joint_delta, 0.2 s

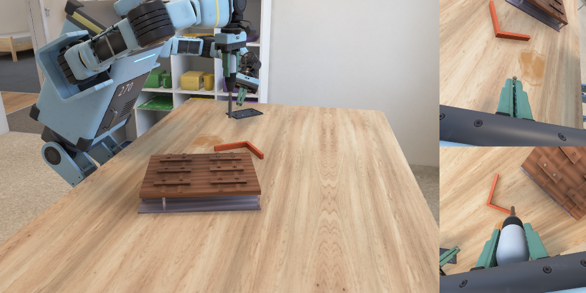R joints 145 22 -93 89 -67 97 -92, 505 -78 1052, -1 -1 -100, -34 -94 1, 36. L joints 106 64 -84 104 -52 59 -46, 479 200 875, -7 -76 -64, -93 -18 31, 2. Torso joints 354. Base. Camera 779 -1251 1286, -24 89 -38, 97 25 -1

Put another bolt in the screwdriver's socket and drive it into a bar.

R516420512428516512514464 L454455526487594437368503 T498 B500500500
